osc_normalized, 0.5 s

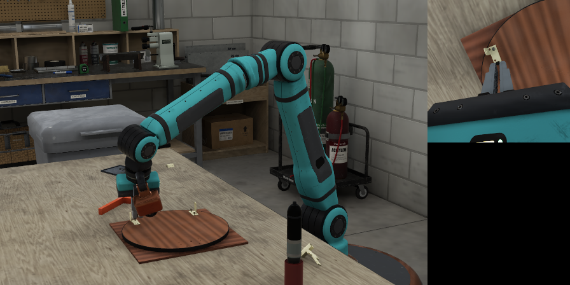R 745 114 55, -5 -30 -95, -98 18 -1, 6. Camera 1220 1724 644, -39 -89 -23, -91 41 -2

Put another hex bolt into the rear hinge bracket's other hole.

[0.004, 0.008, -0.047, -0.015, -0.004, 0.013, 0.94]
